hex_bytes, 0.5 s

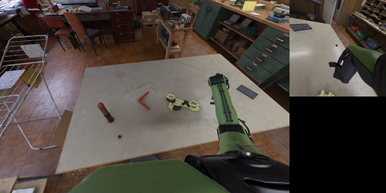R 514 579 377, 8 98 18, 83 4 -56, 3, tips 18 34 106, 18 60 107, 7 45 64, -10 43 57. Base. Head -5 54. Camera 1467, 0 81 59, 100 0 0

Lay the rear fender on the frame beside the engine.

66567BA7E83669EBE2FFF800800800800800800800800800800800800800800800800800
